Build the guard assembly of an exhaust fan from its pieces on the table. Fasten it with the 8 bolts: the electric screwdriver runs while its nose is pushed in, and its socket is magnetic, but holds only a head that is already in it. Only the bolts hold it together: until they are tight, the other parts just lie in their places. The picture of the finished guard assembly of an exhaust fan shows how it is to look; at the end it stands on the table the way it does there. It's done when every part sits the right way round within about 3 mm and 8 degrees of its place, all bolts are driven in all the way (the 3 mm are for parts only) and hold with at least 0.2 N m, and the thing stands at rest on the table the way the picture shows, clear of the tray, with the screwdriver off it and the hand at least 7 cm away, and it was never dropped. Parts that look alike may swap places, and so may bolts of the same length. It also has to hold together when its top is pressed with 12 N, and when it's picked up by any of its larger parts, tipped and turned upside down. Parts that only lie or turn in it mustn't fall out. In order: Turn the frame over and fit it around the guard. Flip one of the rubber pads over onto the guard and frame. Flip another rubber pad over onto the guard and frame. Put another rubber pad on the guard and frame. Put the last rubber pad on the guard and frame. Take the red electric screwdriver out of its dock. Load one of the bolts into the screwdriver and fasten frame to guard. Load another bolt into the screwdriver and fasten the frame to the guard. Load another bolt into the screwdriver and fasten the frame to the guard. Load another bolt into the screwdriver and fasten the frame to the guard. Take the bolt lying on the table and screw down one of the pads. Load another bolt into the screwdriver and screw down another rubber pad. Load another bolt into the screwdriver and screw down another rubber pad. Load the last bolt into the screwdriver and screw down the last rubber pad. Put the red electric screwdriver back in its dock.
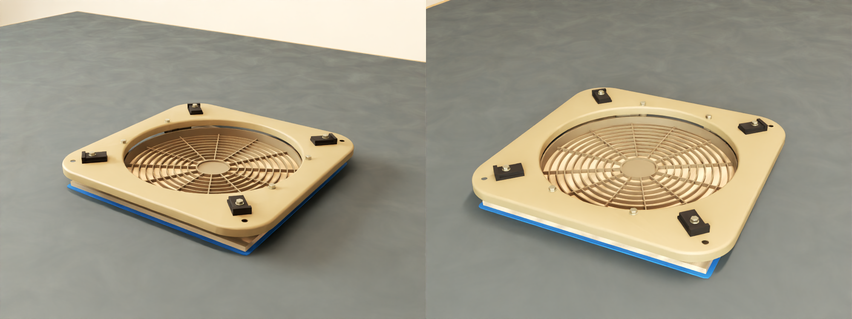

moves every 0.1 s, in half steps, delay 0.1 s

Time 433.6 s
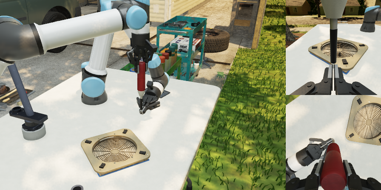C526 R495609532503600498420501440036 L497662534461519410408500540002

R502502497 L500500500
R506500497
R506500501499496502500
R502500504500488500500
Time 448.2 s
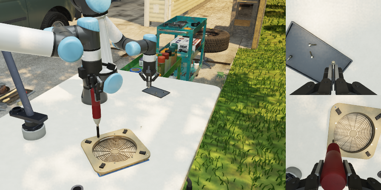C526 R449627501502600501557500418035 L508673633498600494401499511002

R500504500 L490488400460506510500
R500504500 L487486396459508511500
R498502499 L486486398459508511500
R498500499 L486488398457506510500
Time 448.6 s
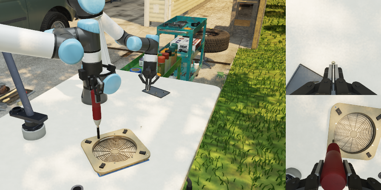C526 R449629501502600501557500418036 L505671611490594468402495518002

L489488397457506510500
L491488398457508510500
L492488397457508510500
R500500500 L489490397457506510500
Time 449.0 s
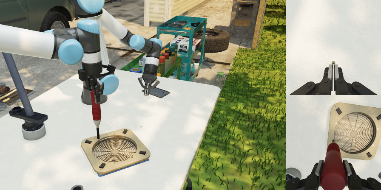C526 R449629501502600501557500418035 L503668589480579442403494525002

L487492396457506510500
L488492395457506510500
L488490395459506511500
R500502500 L489488397460506510500
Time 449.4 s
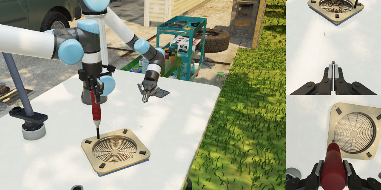C526 R449629501502600501557500418036 L500666566471557423405495532002

L487488401458506509500
L484488402457504510500
L488490415465504510500
R501502498 L494492430471504507500
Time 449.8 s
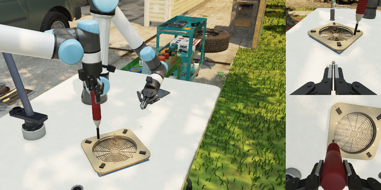C526 R449629501502600501557500418036 L497663544463531412408498538002

L498496451478502506500
L498498471486500504500
R500502500 L499500486
hold
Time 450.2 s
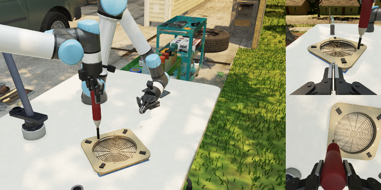C526 R449629501502600501557500418036 L497662534461518410408500540002

R499504502
hold
hold
hold
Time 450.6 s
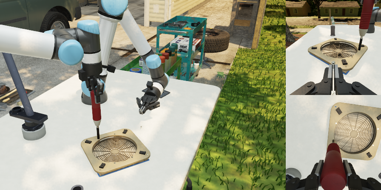C526 R449629501502600501557500418036 L497662534461518410408500540002

hold
hold
R500504500
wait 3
R500504500
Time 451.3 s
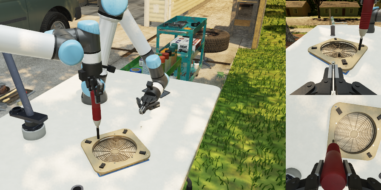C526 R449629501501600501557500418036 L497662534461518410408500540002

hold
hold
R500504500
hold
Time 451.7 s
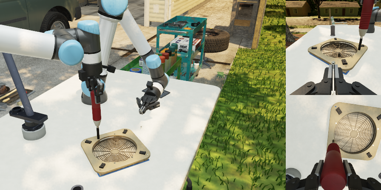C526 R449629501502600501557500418036 L497662534461518410408500540002

hold
hold
R500504500
hold
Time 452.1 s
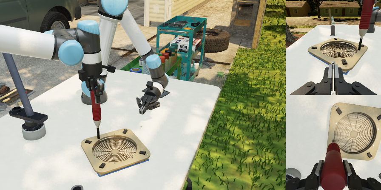C526 R449629501502600501557500418036 L497662534461518410408500540002

hold
hold
R499504502
hold
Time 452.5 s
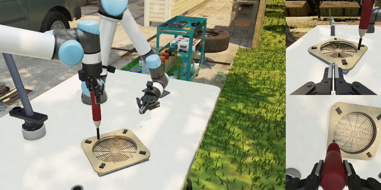C526 R449629501502600501557500418035 L497662534461518410408500540002

hold
hold
hold
hold
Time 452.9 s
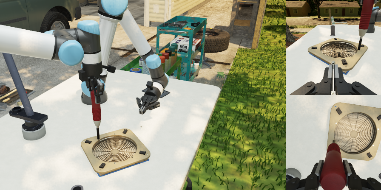C526 R449629501502600501557500418036 L497662534461518410408500540002

R502506501
R500504500
hold
hold
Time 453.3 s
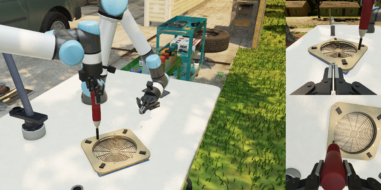C526 R449629501502600501557500418035 L497662534461518410408500540002

hold
hold
hold
R500506500
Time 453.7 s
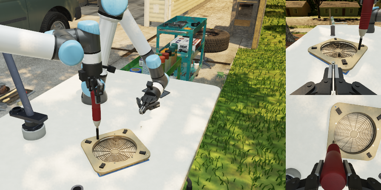C526 R449629501502600501557500418035 L497662534461518410408500540002

hold
hold
hold
hold
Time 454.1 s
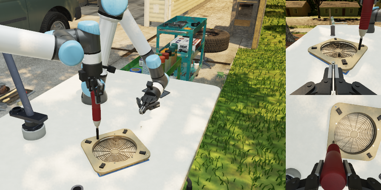C526 R449629501502600501557500418035 L497662534461518410408500540002

hold
hold
hold
hold
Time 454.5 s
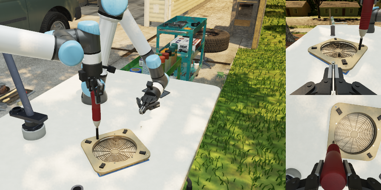C526 R449629501502600501557500418035 L497662534461518410408500540002

hold
hold
hold
hold
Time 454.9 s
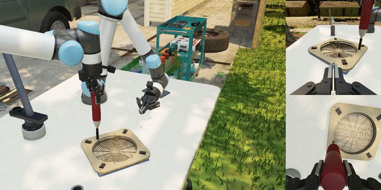C526 R449629501501600502557500418035 L497662534461518410408500540002

hold
hold
hold
hold
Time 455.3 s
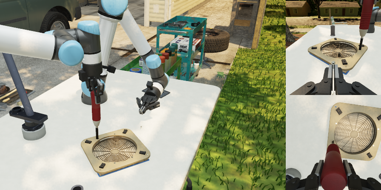C526 R449629501501600502557501418035 L497662534461518410408500540002

hold
hold
hold
hold
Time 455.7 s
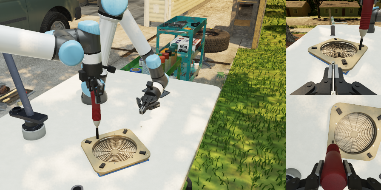C526 R449630501502600502557500418035 L497662534461518410408500540002

hold
hold
hold
hold
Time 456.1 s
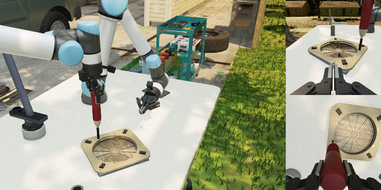C526 R449630501502600501557500418035 L497662534461518410408500540002

hold
hold
hold
hold
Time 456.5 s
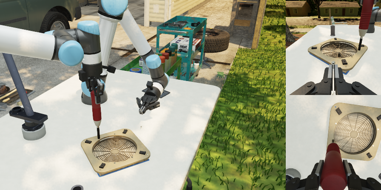C526 R449630501502600501557499418035 L497662534461518410408500540002

R499504502
hold
hold
hold
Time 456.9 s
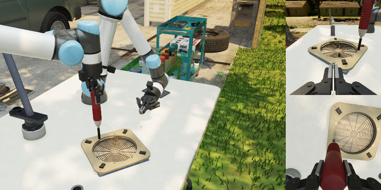C526 R449630501501600501557500418035 L497662534461518410408500540002

hold
hold
hold
hold
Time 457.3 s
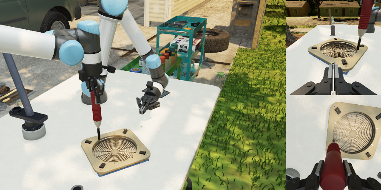C526 R449630501502600500557499418035 L497662534461518410408500540002

hold
hold
hold
hold
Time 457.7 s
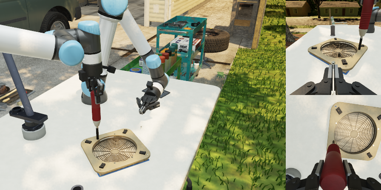C526 R449630501501600501557500418035 L497662534461518410408500540002

hold
hold
hold
hold
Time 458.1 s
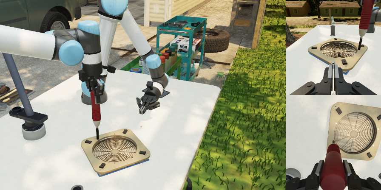C526 R449630501502600501557500418035 L497662534461518410408500540002

hold
hold
hold
hold
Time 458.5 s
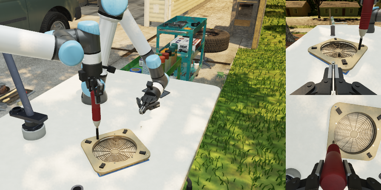C526 R449630501502600501557500418035 L497662534461518410408500540002

hold
hold
hold
hold
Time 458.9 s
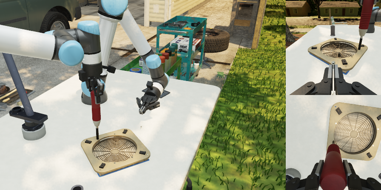C526 R449630501502600501557500418035 L497662534461518410408500540002

hold
hold
hold
hold
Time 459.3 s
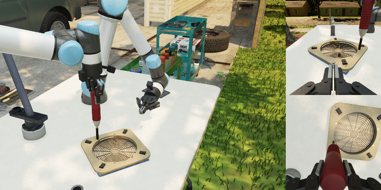C526 R449630501502600501557500418035 L497662534461518410408500540002

hold
hold
hold
hold
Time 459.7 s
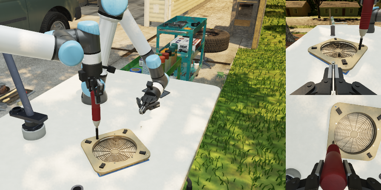C526 R449630501502600501557500418035 L497662534461518410408500540002

hold
hold
hold
hold
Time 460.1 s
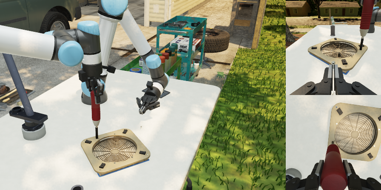C526 R449630501502600503557501418035 L497662534461518410408500540002

hold
hold
R499506497
R498504499
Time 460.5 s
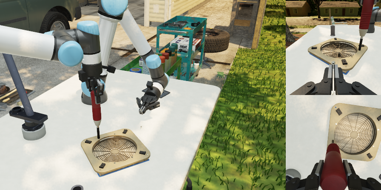C526 R449630501502600502557500418035 L497662534461518410408500540002

hold
hold
hold
hold
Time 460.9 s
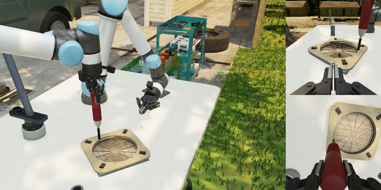C526 R449630501502600501557499418035 L497662534461518410408500540002

hold
hold
hold
hold
